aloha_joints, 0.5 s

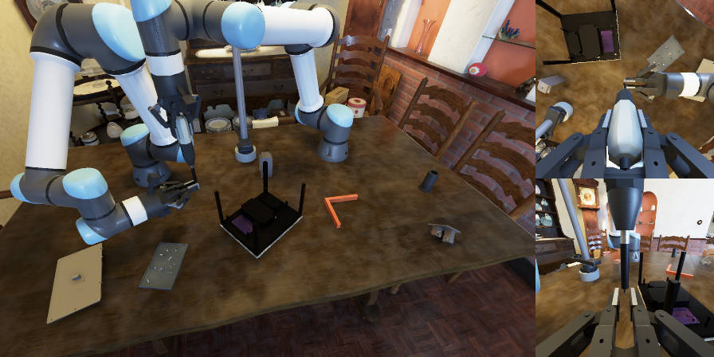R joints -20 17 122 55 50 4, 353 -219 919, -50 86 -8, 86 50 0, 13. L joints 54 24 58 83 90 -96, 341 -198 1122, 0 -1 -100, 50 -87 1, 32. Camera 957 -89 1446, -74 15 -66, 20 98 0
[0.942, 0.427, 1.011, 1.444, 1.563, -1.674, 0.38, -0.350, 0.290, 2.131, 0.955, 0.879, 0.067, 0.15]

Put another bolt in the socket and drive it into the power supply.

[0.918, 0.385, 1.063, 1.446, 1.565, -1.698, 0.26, -0.415, 0.297, 2.096, 0.990, 0.924, 0.120, 0.12]
